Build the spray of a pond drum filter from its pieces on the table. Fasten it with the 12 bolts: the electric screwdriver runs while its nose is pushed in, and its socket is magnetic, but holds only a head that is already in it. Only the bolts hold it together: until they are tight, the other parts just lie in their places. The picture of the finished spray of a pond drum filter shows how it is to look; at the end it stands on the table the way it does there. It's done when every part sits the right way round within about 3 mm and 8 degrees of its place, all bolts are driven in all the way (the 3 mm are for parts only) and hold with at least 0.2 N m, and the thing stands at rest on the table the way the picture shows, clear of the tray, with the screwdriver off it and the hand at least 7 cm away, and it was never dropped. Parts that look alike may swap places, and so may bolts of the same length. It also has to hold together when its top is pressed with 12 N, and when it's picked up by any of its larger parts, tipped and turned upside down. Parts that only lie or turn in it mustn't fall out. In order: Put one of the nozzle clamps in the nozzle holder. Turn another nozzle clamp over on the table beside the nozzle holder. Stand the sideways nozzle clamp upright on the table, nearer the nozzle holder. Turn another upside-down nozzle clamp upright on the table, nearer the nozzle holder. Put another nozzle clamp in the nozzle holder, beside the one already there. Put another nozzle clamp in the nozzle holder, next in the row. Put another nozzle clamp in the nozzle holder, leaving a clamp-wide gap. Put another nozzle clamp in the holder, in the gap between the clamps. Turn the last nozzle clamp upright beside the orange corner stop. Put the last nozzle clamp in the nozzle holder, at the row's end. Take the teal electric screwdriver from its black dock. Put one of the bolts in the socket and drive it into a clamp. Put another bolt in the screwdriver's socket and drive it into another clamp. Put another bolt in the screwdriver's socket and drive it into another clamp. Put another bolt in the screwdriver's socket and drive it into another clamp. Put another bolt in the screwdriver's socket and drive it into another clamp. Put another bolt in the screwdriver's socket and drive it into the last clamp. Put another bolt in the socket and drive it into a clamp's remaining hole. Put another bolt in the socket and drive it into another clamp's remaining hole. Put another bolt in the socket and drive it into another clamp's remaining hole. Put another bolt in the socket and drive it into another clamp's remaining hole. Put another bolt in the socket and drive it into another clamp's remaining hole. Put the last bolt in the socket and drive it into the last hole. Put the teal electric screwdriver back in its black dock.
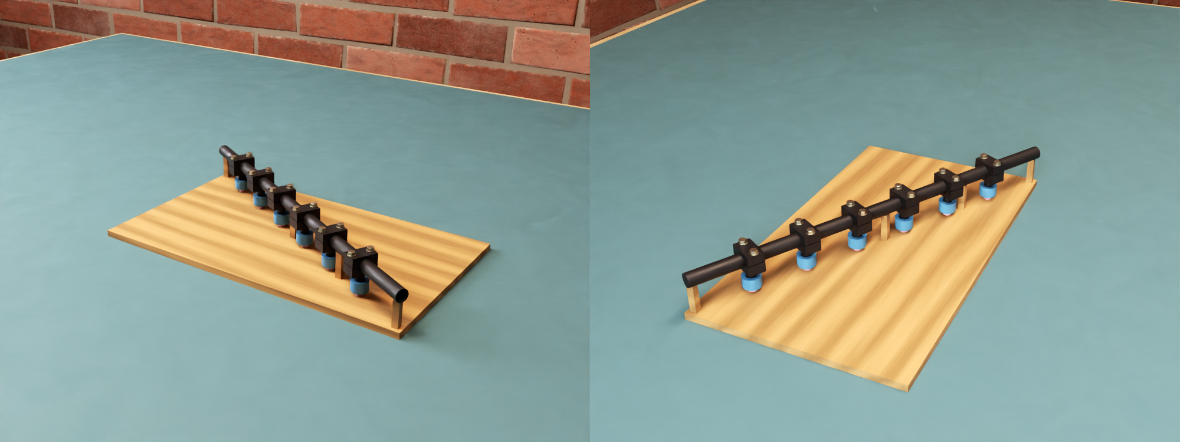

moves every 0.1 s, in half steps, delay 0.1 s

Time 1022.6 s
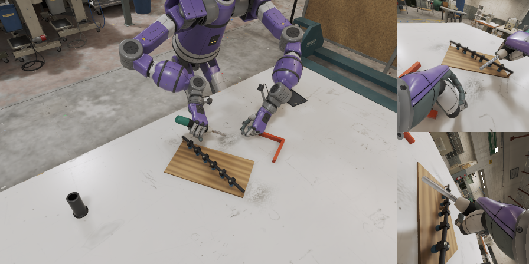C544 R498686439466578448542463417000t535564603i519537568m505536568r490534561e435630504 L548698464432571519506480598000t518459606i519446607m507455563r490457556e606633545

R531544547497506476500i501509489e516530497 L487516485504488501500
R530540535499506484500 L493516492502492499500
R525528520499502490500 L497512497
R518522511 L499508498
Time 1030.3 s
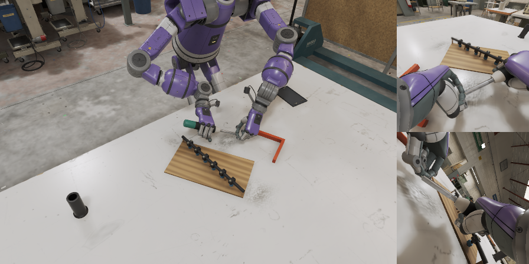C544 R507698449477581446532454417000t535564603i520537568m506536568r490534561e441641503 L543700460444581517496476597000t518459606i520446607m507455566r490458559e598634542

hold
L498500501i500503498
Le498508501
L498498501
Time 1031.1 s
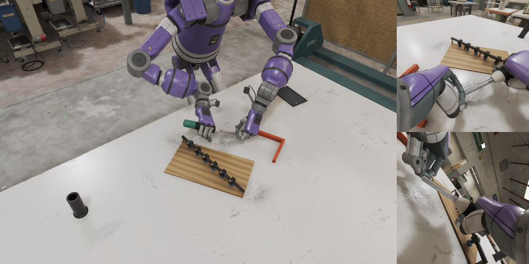C544 R507698449477581447532454417000t535564603i520537568m505536568r490534561e441641503 L542700460444581517496476597000t518459606i519446607m507455566r490458559e598635542

hold
Rm501508492
L498498499e498510501
hold
hold
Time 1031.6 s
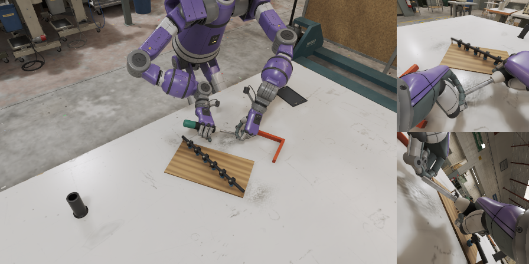C544 R507698449477581447532454417000t535564603i520537568m506536568r490534561e441641503 L542700460444581517496477597000t517459606i519446607m507455566r490458559e598635542

Le497510503
hold
Rm500508492
hold
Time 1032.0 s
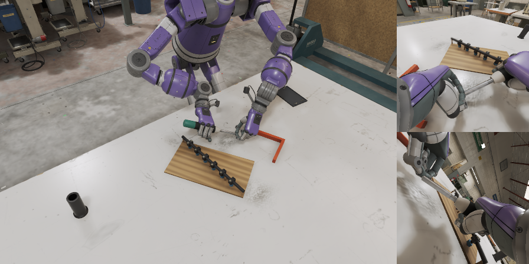C544 R507698449477581447532454417000t535564603i520537568m506536568r490534561e441640503 L542700460444581517496477597000t517459606i519446607m507455566r490458559e597637543

hold
Rm499508492
L498498501501500498500t501496498i501505497
L496496501502500493500t501494497i501507496m500500499r500500499
L492494500501500489500m500500498r500500498e494494494
L490494501r500499498
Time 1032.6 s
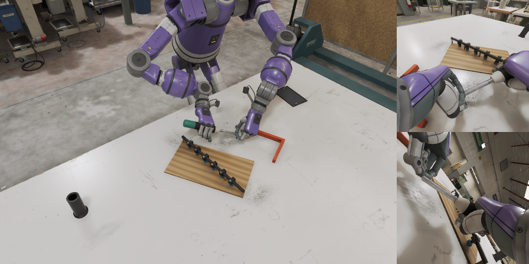C544 R507698449477581447532454417000t535564603i520537568m505536568r490534561e441640503 L542699460446582518495476597000t517459606i519446607m507455566r490458559e597636542

L488494502m500500498
L487494500r500499499
L485494500
Rm501508493 L485494500
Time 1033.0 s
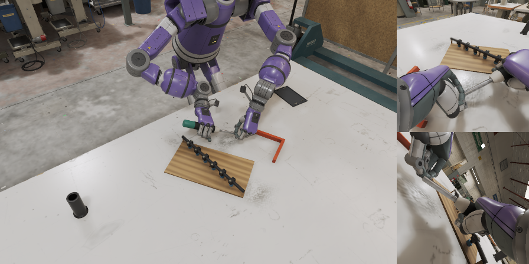C544 R507698449478582447532454417000t535564603i520537568m505536568r490534561e440640503 L541699460449584518494476597000t517459606i519446608m507455563r490457556e597636542

L487494500i502507495
Rr500509492
hold
hold
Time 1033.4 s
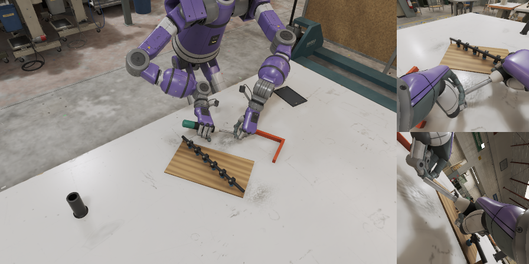C544 R507698448478582447531454417000t535564603i520537568m506537568r490534561e440640504 L541699460449584518494476597000t518458606i520446608m507455563r490456556e596636541

hold
hold
L494498500t501497499i500506496
Rm500507492 L498500501i500505496
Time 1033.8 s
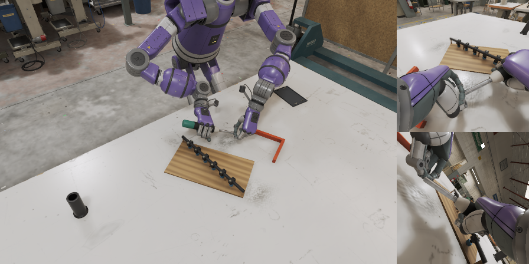C544 R507698448478582447531454417000t535564603i520537568m506537568r491534561e440640504 L541699460449584518494476597000t518458606i520446607m507455563r490456556e596636541

L502502501t501498499i500505497
L504504501500500500500t501499500i500504498m500500501r500501501
L506504500
L506504500i501503498m500500502r500501502
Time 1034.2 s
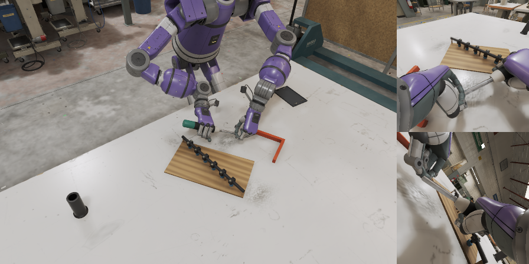C544 R507698449478582447532454417000t535564603i520537568m506536568r491534561e440640503 L542699460449584518494476597000t517459606i519446608m507455563r490457556e597636542

L511506501m500500502
L515506500m500500502r500501502
Rr499509492 L517506501m500501502
Rm499508492 L517506501
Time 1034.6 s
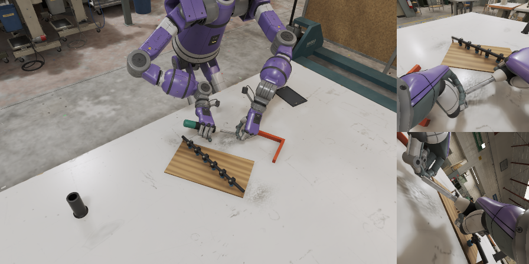C544 R507698449477581446532454417000t535564603i520537568m506536568r491534561e441641503 L544700460449584518494476597000t518459606i519446608m507455565r490458558e597637542

L513506500r500500501
L504502501i500502499m500500501
Lt500498499i500501500
L500502500
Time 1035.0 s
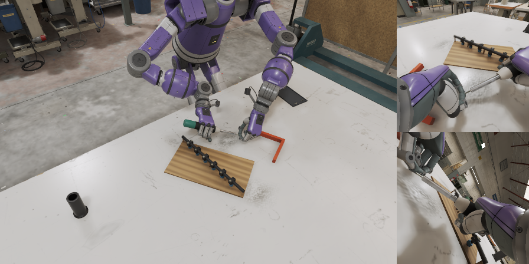C544 R507698449477581447531454417000t535564603i520537568m505536568r491534561e441641503 L546701461449584518494476597000t518459606i520448607m507456567r490458560e598638543

L500500500
hold
Rm500508492
hold
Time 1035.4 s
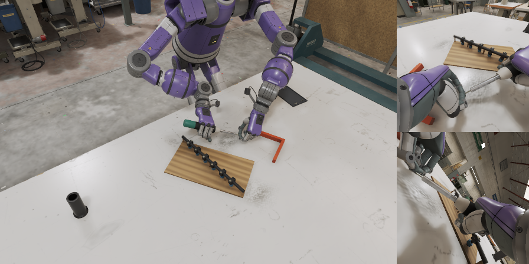C544 R507698449477581447531454417000t535564603i520537568m505536568r491534561e441641503 L546701461449584518494476597000t518458606i519447607m507456567r490458560e598638543

hold
hold
hold
Lm500500501
Rm501508492
hold
hold
hold
hold
hold
Rm500508492
Lr500500501
hold
Rm499508492
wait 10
Rm500508492r499510493
hold
hold
hold
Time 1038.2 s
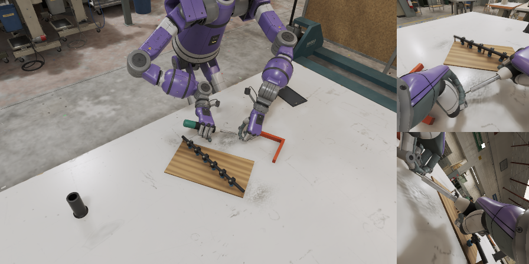C544 R507698449477581447531454417000t535564603i520537568m505537568r491534561e441641503 L546701461449584518494476597000t518458606i519447607m507456568r490458561e598638543

hold
hold
Rm501508492
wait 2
Rr499509492
R498496501 L502496499t500499499i499500500
R494494500 L506492500t499503500i499497501m500500502r500501502
R487490498501500502500m500508492 L513486502498504501500t499506500i499494501m500500505r500501504
R481482493500500508500 L519482509496510501500t499507500i499494500m499500505r500501505
R480472489498500515500m499508492 L526482517494516500500t500505500
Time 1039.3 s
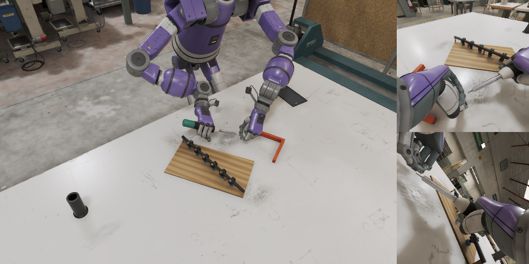C544 R506698448476581447532455417000t535564603i520537568m506536568r490534561e440640503 L547700461449584518495476597000t517461606i519444608m507456571r490459563e600637543

R483464486496500522500 L530484529492526500500i500498500m500500502
R485458484496498528500 L533486538492532500500m500500501
R490454480495498533500 L532488543490536503500
R491452478496500535500 L531490545490538503500
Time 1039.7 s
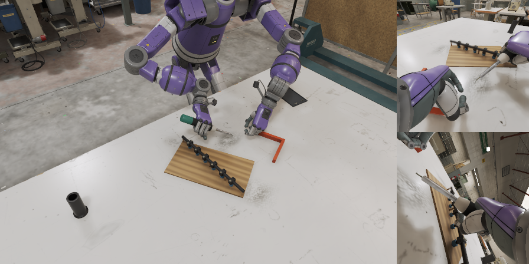C544 R502691446465575445539458418000t535564603i520537568m505536568r490534561e439637503 L553696466452585522512482598002t517465606i518440608m506456574r490460566e607638548

R492454480497500537500 L531490545490538501500
R491452478495498537500 L531490547488538502500
R489454478494498535500 L533492546488538502500e532504528
R490454480496500535500 L531492547490536501500
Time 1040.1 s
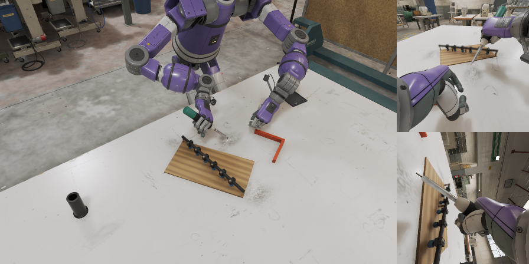C544 R499680441447561442550467420000t535564603i520537568m505536568r490534561e441635501 L560694476458587527538490592002t517466606i518440608m506456574r490460566e615640554

R489454478494500535500 L531488547490538501500
R492454480494498535500 L529490546490538503500
R490456480496498535500e507484489 L531488545490538503500
R490454480496500535500m500508492 L531490547490538501500
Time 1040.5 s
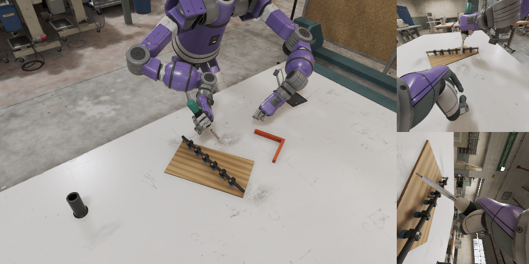C544 R496670436433543439558478421000t535564603i520537568m505536568r490534561e443634499 L567692486465589530561497579002t517466606i518440608m506456574r490460566e620641559

R490456480495500533500 L531490545490536501500
R489458478495498533500 L531490545490536501500
R487456479496498535500 L531490545490538501500
R488462481495498533500 L531490547490538501500e517492516
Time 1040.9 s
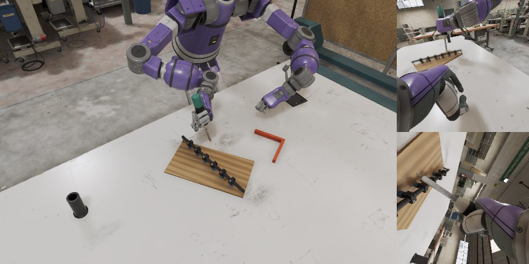C544 R493660432425523438562492422000t535564603i520537568m505536568r490534561e444631497 L574690495473591531580504560002t517466606i518440608m506456574r490460566e624641564

R491474484496498526500 L529492546490536501500
R494488487497500518500m501508492 L531498547488538502500
R496502493499500511500 L531502547488538502500
R499510496 L531506547490538501500
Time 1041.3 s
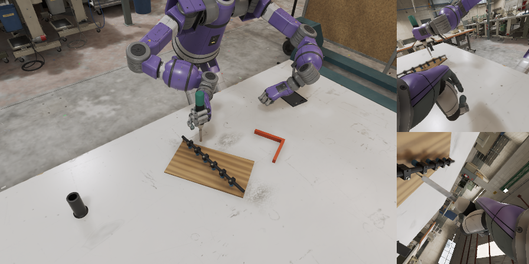C544 R491654428423505437563502423000t535564603i520537568m506536568r490534561e444630496 L581689505480594529593509535002t517466606i518440608m506456574r490460566e628640568

R500510500 L531510547492536500500
R501508502 L531512547490538501500
Rm500508492 L531512547490536501500e512496519
L531510547490536501500
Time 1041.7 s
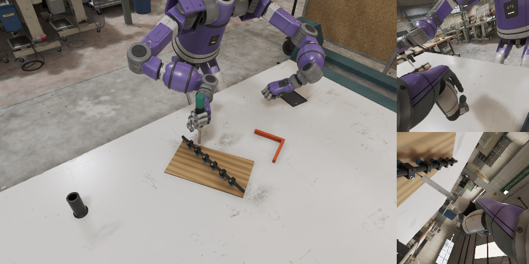C544 R491656427423503437564504423000t535564603i520537568m506536568r490534561e445631496 L588691515487596526599511507002t517466606i518440608m506456574r490460566e630641572

R500498500m499508492r500510493 L531510547490536501500
L531512545490538501500
L531512547490538501500
L531510547490536501500
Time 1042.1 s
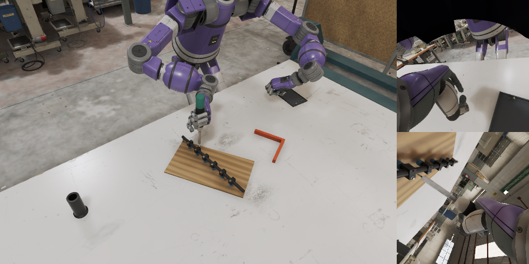C544 R491656427423503437564504423000t535564603i520537568m505537568r491534561e445631497 L595693525493598521597512480002t517466606i518440608m506456574r490460566e633641577

L531510547490536501500
L532510549490538501500e517490528
L534512548490538501500
Rr499509492 L533510546488536502500
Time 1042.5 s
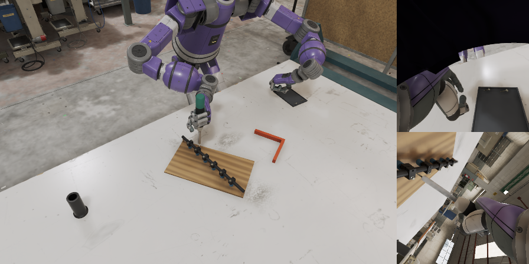C544 R491656427423503437564504423000t535564603i520537568m505537568r491534561e445631497 L602696534496599514588510453002t517466606i518440608m506456574r490460566e636640583

L531510547488536502500
L529510548490534501500
L528510544492534500500
L521506533494526500500
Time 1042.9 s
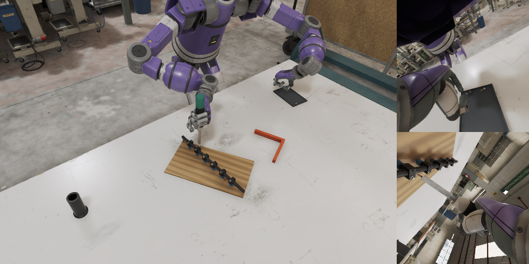C544 R491656427423503437564504423000t535564603i520537568m505536568r491534561e444631496 L609698544498600506572506431002t517466606i518440608m506456574r490460566e640639591

L515504523496518499500
L510502514498510499500
Rm500508492
L501500502500500500500
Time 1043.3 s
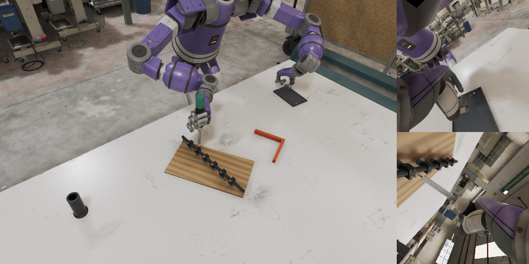C544 R491656427423503437564504423000t535564603i520537568m505536568r491534561e444631496 L612699549499600502561503421002t517466606i518440608m506456574r490460566e641638595

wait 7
Rr499509493
hold
hold
hold
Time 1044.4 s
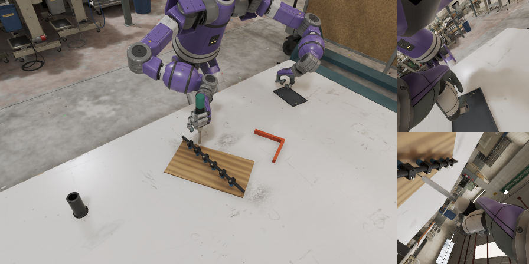C544 R491656427423504437564504423000t535564603i520537568m505537568r491534561e445631496 L612699550499600502561503421002t517466606i518440608m506456574r490460566e641638595

Rm501508492
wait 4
Rm500508492
hold
Rm499508492
hold
hold
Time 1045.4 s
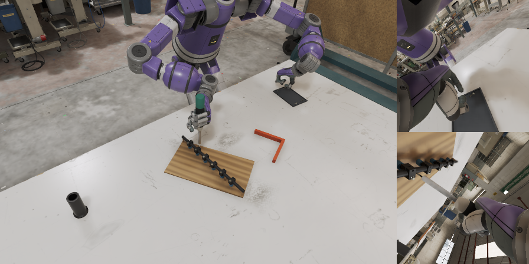C544 R491656427423504437564504423000t535564603i520537568m505537568r491534561e445631496 L612699550499600502561503421002t517466606i518440608m506456574r490460566e641638595

hold
R500502500
R499506498
R501508498
R502508499
R500506500
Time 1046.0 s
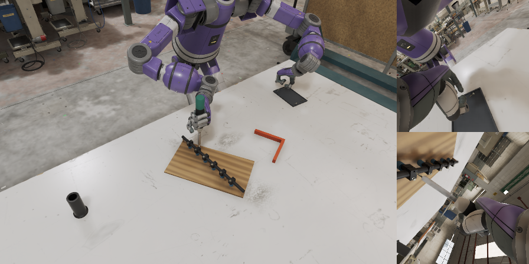C544 R491657427423504437564504423000t535564603i520537568m505537568r491534561e445631496 L612699550499600502561503421002t517466606i518440608m506456574r490460566e641638595

R498506501
Rr499509492
hold
hold
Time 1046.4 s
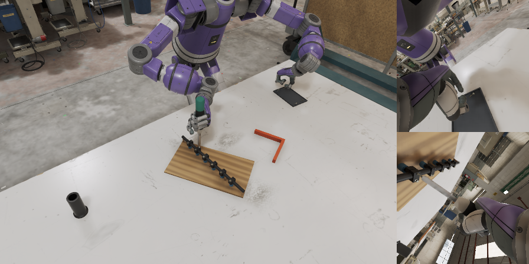C544 R491659427423504437564504423000t535564603i520537568m505537568r490534561e445632496 L612699550499600502561503421002t517466606i518440608m506456574r490460566e641638595

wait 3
R500502500
R500506500
R502508499m501508492
R502506499
R500504500
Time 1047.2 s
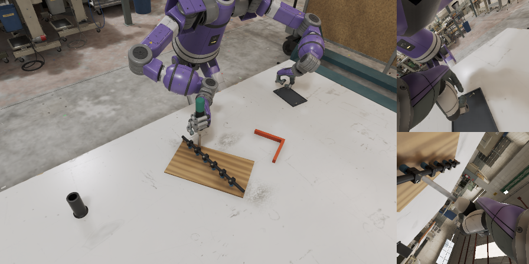C544 R491660427423504437564504423000t535564603i520537568m505536568r490534561e445632496 L612699550499600502561503421002t517466606i518440608m506456574r490460566e641638595

R498504501
R498504499
R498506499m500508492
R498508499
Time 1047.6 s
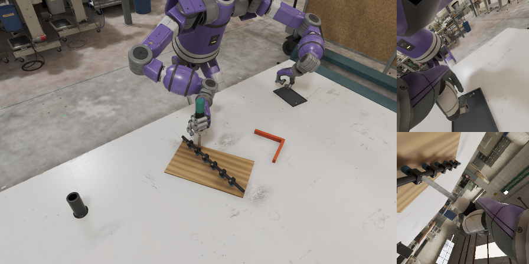C544 R491661427423504436564504423000t535564603i520537568m506536568r490534561e445633497 L612699550499600502561503421002t517466606i518440608m506456574r490460566e641638595

R498510499
R499512498m499508492
hold
R500510500
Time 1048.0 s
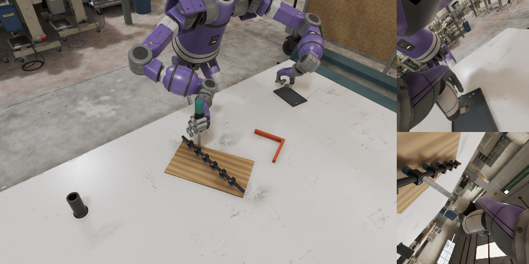C544 R491661427423505437564503423000t535564603i520537568m506536568r490534561e445633497 L612699550499600502561503421002t517466606i518440608m506456574r490460566e641638595

hold
hold
hold
hold
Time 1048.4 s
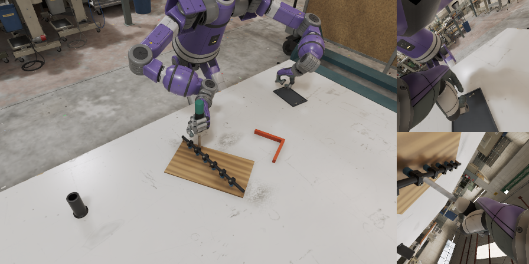C544 R491662427423505436564503423000t535564603i520537568m505536568r490534561e445633497 L612699550499600502561503421002t517466606i518440608m506456574r490460566e641638595

Rm501508493r500510493
R500508500
hold
hold
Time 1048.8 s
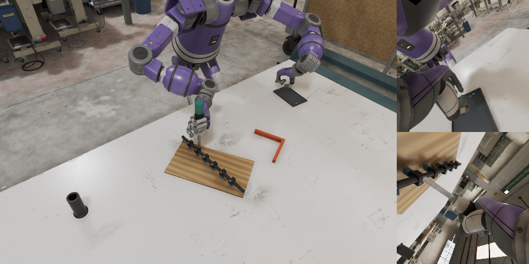C544 R491662427423505436564503423000t535564603i520537568m506537568r491534561e445633497 L612699550499600502561503421002t517466606i518440608m506456574r490460566e641638595

hold
R500510500m500507492
Rr499509492
hold
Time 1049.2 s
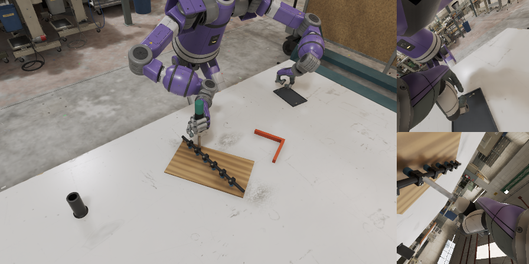C544 R491662427423505436564503423000t535564603i520537568m506537568r491534561e445633497 L612699550499600502561503421002t517466606i518440608m506456574r490460566e641638595

hold
hold
hold
hold
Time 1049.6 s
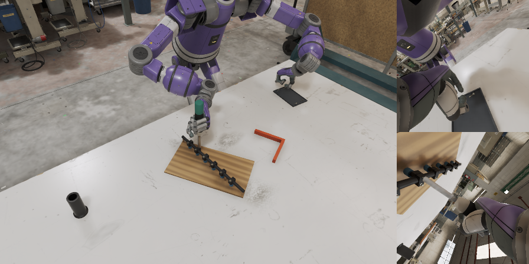C544 R491662427423505436564503423000t535564603i520537568m506537568r490534561e445633497 L612699550499600502561503421002t517466606i518440608m506456574r490460566e641638595

hold
R500508500
hold
R500510500
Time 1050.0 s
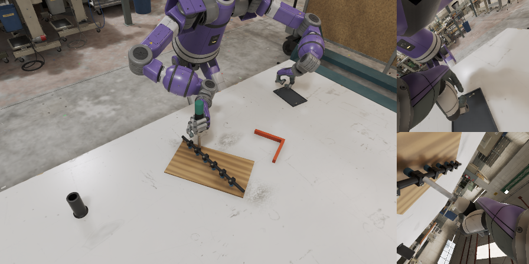C544 R491662427423505436564503423000t535564603i520537568m506537568r490534561e445633497 L612699550499600502561503421002t517466606i518440608m506456574r490460566e641638595

hold
hold
hold
hold
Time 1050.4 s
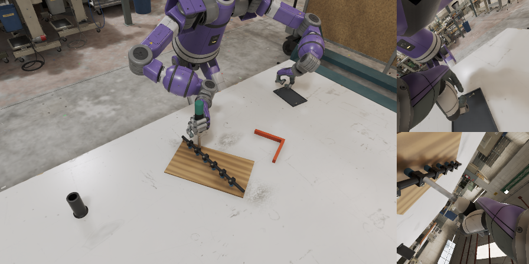C544 R490662427423505436564503423000t535564603i520537568m506537568r490534561e445633497 L612699550499600502561503421002t517466606i518440608m506456574r490460566e641638595

hold
Rm499507492
hold
hold
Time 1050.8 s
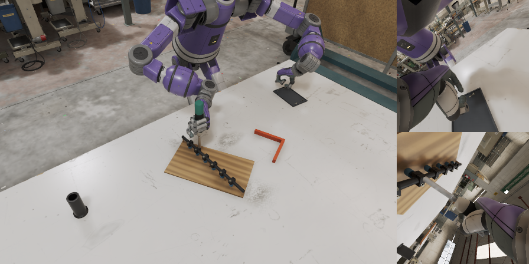C544 R490662427423505436564503423000t535564603i520537568m505536568r490534561e445633497 L612699550499600502561503421002t517466606i518440608m506456574r490460566e641638595

hold
R500508500r500509492
hold
Rm501508492
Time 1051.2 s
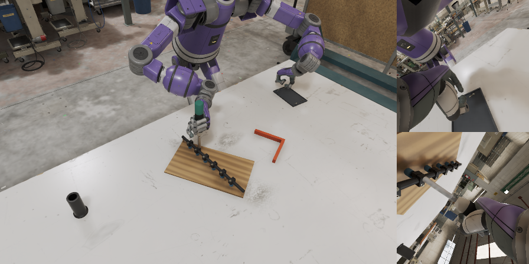C544 R491663427423505436564503423000t535564603i520537568m505536568r491534561e445633497 L612699550499600502561503421002t517466606i518440608m506456574r490460566e641638595

R500508500
hold
hold
R500508500
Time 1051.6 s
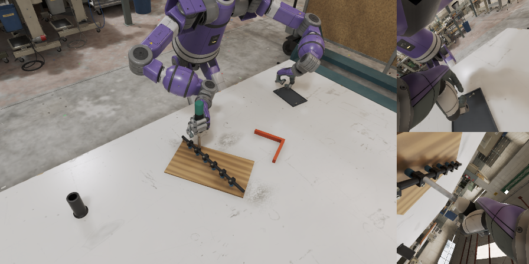C544 R490663427423505436564503423000t535564603i520537568m506536567r491534561e445633497 L612699550499600502561503421002t517466606i518440608m506456574r490460566e641638595

hold
hold
R500508500r499509491
hold
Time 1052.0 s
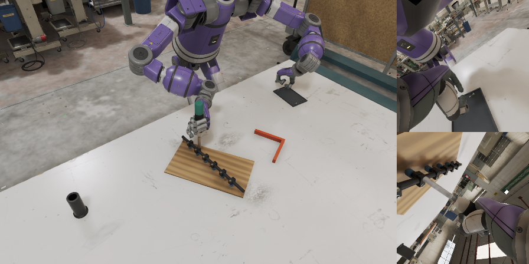C544 R490663427423505436564503423000t535564603i520537568m506536567r491534561e445633497 L612699550499600502561503421002t517466606i518440608m506456574r490460566e641638595

hold
R502508499r499509492
hold
hold
